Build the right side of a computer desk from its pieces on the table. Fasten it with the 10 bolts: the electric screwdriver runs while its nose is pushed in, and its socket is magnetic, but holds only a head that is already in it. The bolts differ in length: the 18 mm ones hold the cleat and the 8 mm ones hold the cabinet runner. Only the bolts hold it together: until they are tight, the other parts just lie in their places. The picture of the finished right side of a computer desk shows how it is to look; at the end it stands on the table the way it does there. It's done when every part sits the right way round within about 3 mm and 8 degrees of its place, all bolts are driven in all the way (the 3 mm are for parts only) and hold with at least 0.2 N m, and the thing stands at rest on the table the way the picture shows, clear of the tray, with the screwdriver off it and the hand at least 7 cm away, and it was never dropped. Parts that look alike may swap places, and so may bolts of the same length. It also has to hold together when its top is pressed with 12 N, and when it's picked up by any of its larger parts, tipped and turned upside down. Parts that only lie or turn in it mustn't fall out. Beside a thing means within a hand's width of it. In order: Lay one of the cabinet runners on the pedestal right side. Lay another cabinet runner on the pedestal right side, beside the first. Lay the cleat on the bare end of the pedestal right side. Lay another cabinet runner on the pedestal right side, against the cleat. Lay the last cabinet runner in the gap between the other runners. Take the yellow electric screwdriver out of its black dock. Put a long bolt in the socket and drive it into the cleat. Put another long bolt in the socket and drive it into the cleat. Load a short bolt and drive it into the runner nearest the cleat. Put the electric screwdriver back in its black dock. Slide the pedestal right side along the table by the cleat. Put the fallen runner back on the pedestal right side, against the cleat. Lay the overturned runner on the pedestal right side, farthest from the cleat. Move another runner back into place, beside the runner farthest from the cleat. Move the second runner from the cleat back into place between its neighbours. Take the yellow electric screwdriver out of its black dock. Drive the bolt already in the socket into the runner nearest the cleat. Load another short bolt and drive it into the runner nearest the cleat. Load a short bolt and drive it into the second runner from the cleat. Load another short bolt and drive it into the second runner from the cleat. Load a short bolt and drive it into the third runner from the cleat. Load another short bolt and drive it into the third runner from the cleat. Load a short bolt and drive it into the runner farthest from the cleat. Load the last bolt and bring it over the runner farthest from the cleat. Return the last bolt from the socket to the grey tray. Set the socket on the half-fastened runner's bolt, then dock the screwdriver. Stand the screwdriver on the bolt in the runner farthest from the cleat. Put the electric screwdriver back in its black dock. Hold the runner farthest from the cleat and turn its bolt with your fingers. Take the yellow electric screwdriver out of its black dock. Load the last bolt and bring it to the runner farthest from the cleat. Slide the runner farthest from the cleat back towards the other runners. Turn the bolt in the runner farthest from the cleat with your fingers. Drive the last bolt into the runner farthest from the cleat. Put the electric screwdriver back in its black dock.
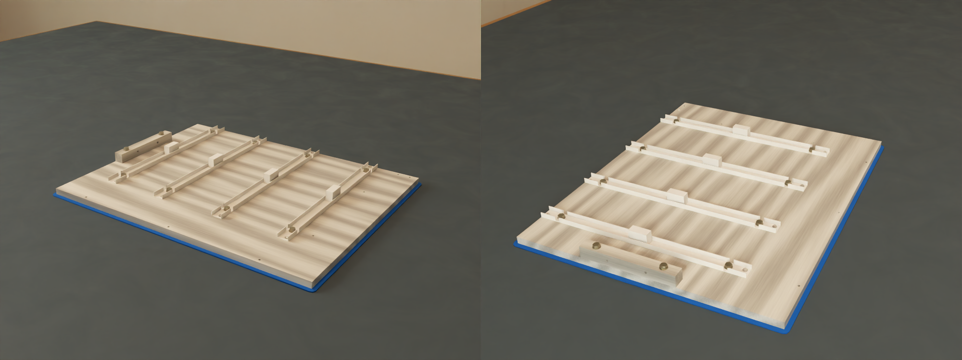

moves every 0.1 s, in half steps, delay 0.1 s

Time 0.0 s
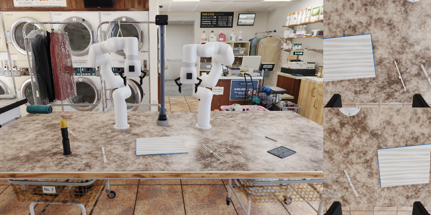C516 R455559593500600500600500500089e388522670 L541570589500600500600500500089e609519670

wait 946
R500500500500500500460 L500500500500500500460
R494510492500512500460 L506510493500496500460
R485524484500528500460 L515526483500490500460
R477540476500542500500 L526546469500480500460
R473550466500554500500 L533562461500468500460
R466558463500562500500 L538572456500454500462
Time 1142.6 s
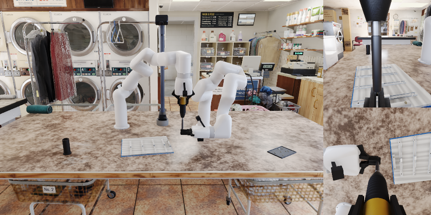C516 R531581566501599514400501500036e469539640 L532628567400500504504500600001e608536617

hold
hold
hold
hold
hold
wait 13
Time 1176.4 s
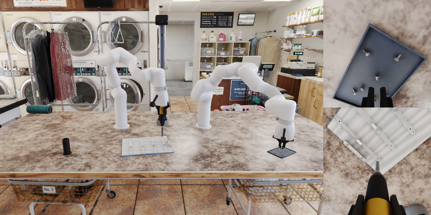C516 R501606596508599511418500557036e409518646 L682646554507599512414500551008e612539616

hold
hold
hold
hold
hold
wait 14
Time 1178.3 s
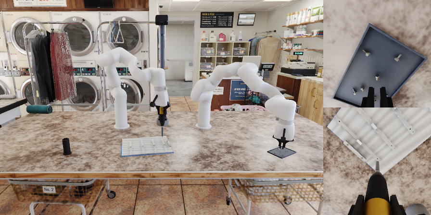C516 R501606596508599511418500557036e409518646 L682646554507599512414500551008e612539616

hold
hold
hold
hold
hold
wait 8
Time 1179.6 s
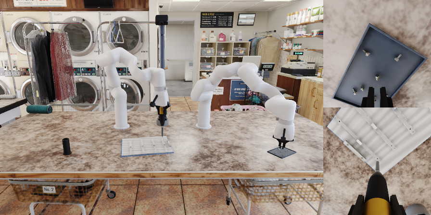C516 R501606596508599511418500557036e409518646 L682646554507599512414500551008e612539616

hold
hold
hold
hold
hold
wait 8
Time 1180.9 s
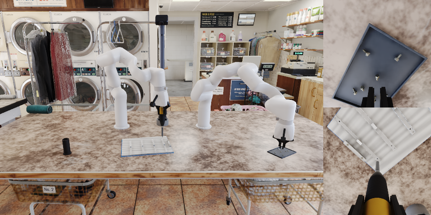C516 R501606596508599511418500557036e409518646 L682646554507599512414500551008e612539616

hold
hold
hold
hold
hold
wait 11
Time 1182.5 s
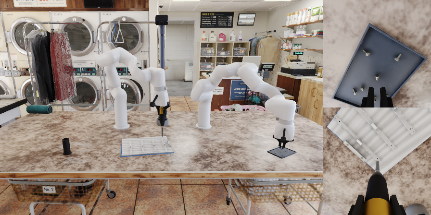C516 R501606596508599511418500557036e409518646 L682646554507599512414500551008e612539616

hold
hold
hold
hold
hold
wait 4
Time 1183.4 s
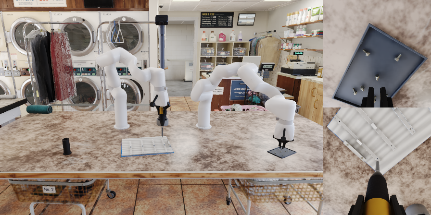C516 R501606596508599511418500557036e409518646 L682646554507599512414500551008e612539616

hold
hold
hold
hold
hold
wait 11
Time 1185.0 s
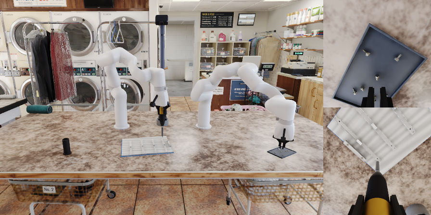C516 R501606596508599511418500557036e409518646 L682646554507599512414500551008e612539616

hold
hold
hold
hold
hold
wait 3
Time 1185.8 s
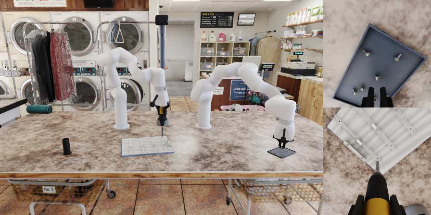C516 R501606596508599511418500557036e409518646 L682646554507599512414500551008e612539616

hold
hold
hold
hold
hold
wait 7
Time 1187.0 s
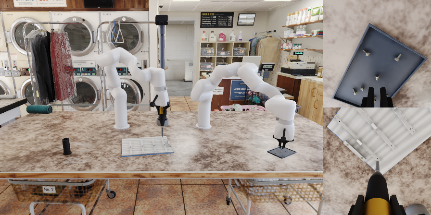C516 R501606596508599511418500557036e409518646 L682646554507599512414500551008e612539616

hold
hold
hold
hold
hold
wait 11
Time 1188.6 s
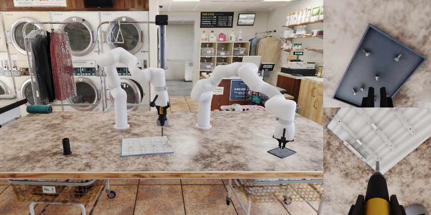C516 R501606596508599511418500557036e409518646 L682646554507599512414500551008e612539616

hold
hold
hold
hold
hold
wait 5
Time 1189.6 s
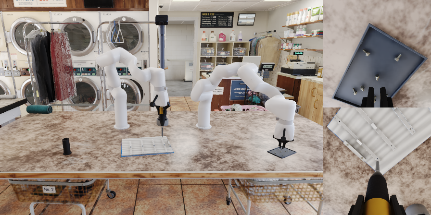C516 R501606596508599511418500557036e409518646 L682646554507599512414500551008e612539616

hold
hold
hold
R499500498
R498504493
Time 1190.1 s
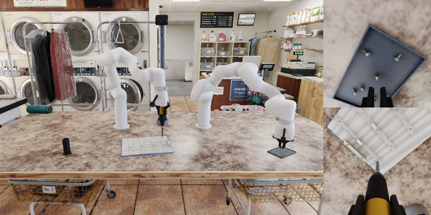C516 R501606596508599511418501557036e409518646 L682646554507599512414500551008e612539616

R496508493
R499510496
R500508500
R502506500
R500506500
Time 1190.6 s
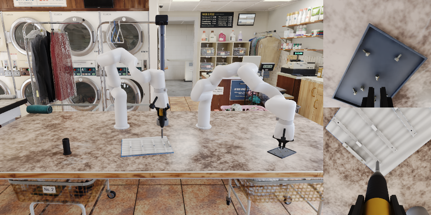C516 R500608595508599511418500557036e411517646 L682646554507599512414500551008e612539616

R500506500
R500504500
R500504500
hold
hold
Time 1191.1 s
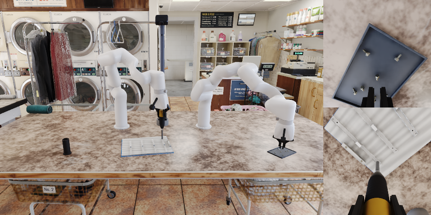C516 R500610595508599511418500557036e412517647 L682646554507599512414500551008e612539616

hold
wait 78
R500500500
R499502498
hold
hold
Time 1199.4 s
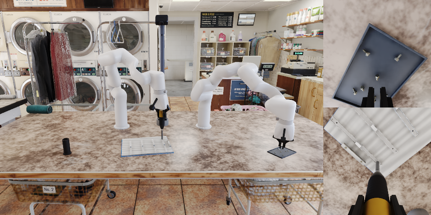C516 R500611595508599511418500557036e412517647 L682646554507599512414500551008e612539616

R502498500
hold
hold
R500498502
hold
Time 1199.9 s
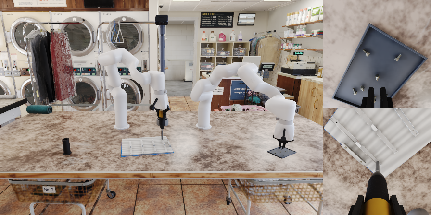C516 R500611595508599511418500557036e412517647 L682646554507599512414500551008e612539616

R498498500
Re493502494
hold
hold
R500500498
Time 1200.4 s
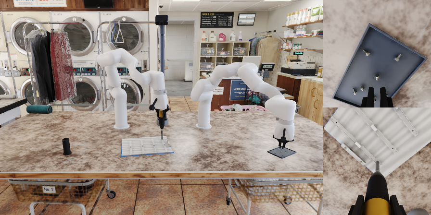C516 R500611595508599511418501557036e411517646 L682646554507599512414500551008e612539616

hold
hold
hold
hold
hold
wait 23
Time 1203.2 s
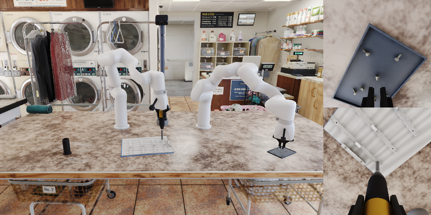C516 R500611594508599511418500557036e411517646 L682646554507599512414500551008e612539616

hold
hold
hold
hold
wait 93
L500502500502500499500
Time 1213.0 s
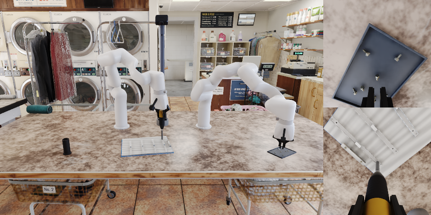C516 R500611594508599511418500557036e411517646 L682646554507599512414500551008e612539616

L500510500510500494500
L500516500515502491500
L500518502515502491500
L504512501513502491500
L498510500
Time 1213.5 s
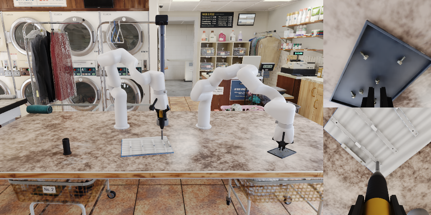C516 R500611595508599511418500557036e411517646 L683649554513597521414500551008e611542612

L496510499
L504506501
L500506500
hold
L500502500
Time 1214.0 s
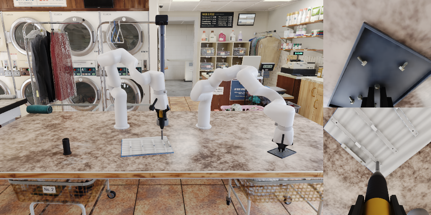C516 R500611594508599511418500557036e411517646 L682651554515596523414500552008e610544611

L500502500
hold
L500502500500500500497
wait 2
L500496500500500500508
L500500500
hold
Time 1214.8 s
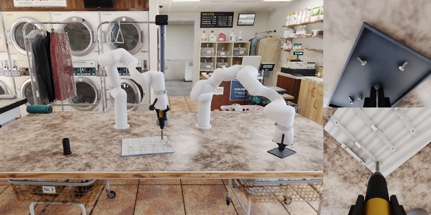C516 R500611594508599511418500557036e411517646 L682651554515596523414500552005e610544611

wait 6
R500500500
hold
R500502500
R500504500
R500506502
R500508502
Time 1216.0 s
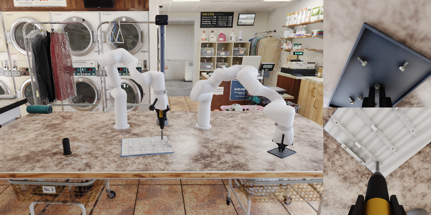C516 R500611594508599511418500557036e412517646 L682651554515596523414500552006e610544611

hold
R500506500
hold
R500506502
hold
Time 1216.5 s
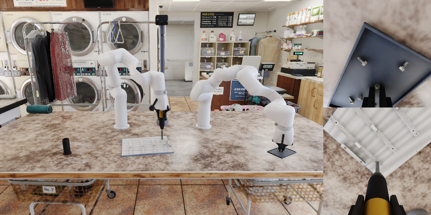C516 R500611594508599511418500558036e412517646 L682651554515596523414500552006e610544611

hold
R500508500
hold
hold
hold
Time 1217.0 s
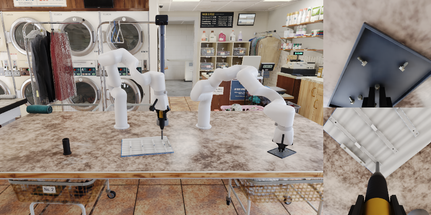C516 R500612594508599511418500557036e413517646 L682651554515596523414500552006e610544611

hold
R500508502
hold
hold
hold
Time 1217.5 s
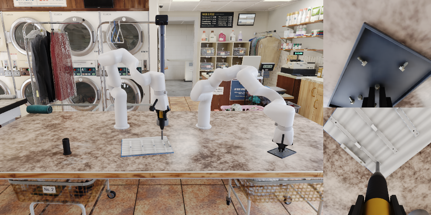C516 R500612595508599511418500557036e413517646 L682651554515596523414500552006e610544611

hold
R500508502
hold
L500500500500500500494
R498508501
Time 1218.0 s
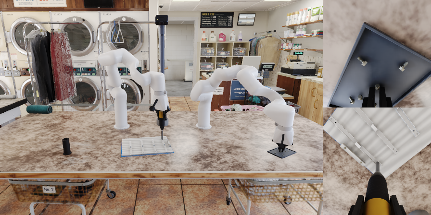C516 R500612595508599511418500557036e413517647 L682651554515596523414500552006e610544611

hold
hold
hold
hold
hold
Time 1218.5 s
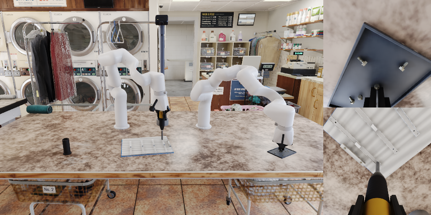C516 R500612595508599511418500557036e413517646 L682651554515596523414500552002e610544611

hold
hold
hold
hold
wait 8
R500498502
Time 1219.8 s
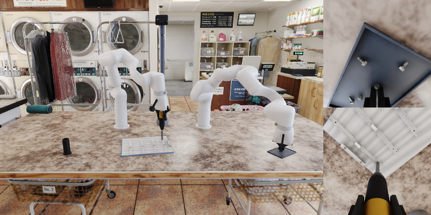C516 R500612595508599511418500557036e413517646 L682651554515596523414500552002e610544611

R498488501
R498476500
R500464498
R502460499
R500472502
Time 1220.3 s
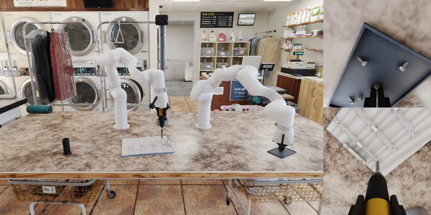C516 R500607595508599511418501557036e410517646 L682651554515596523414500552002e610544611

R500482500
Re493502494
hold
hold
hold
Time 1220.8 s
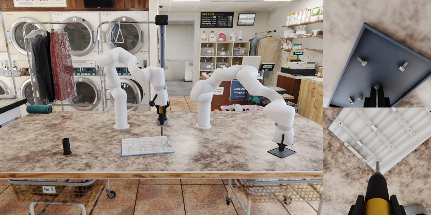C516 R500604595508599511418501557036e408518646 L682651554515596523414500552002e610544611

hold
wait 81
R508496492 L500490502
R522492479500500498500 L498472501
R537488468 L479460501500506506500
R544484457499500496500 L450464504501514513500
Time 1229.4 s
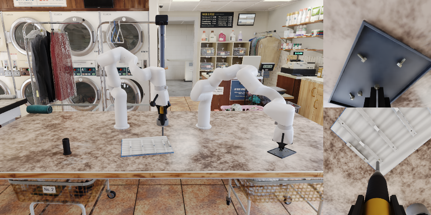C516 R503604592509599512418501557036e417516648 L682647554514596523415500552002e609541613

R556478450496500491500e660506592 L426472506500518516500
R565476440495500488500 L410474504499522520500
R564490444497498487500 L406476505498524522500
R555488444494500482500 L401480508498526522500
R545482452493502478500 L403482509498526522500
